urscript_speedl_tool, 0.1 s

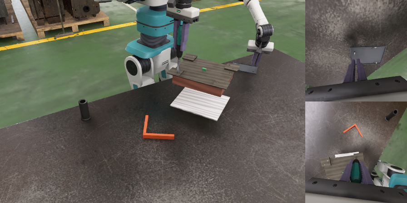R 112 480 1042, -2 100 -2, -71 0 71, 27. L 599 759 1405, 10 93 36, -96 -1 29, 8. Base. Camera 802, 0 59 81, 100 0 0

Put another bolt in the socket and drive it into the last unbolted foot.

speedl(in_tool([0.000, 0.000, 0.000, 0.00, 0.00, 0.00]), a=5) # right
rq_move(255) # right
speedl(in_tool([0.000, 0.000, 0.000, 0.00, 0.00, 0.00]), a=5) # left
rq_move(237) # left
set_base([0.000, 0.000, 0.00])
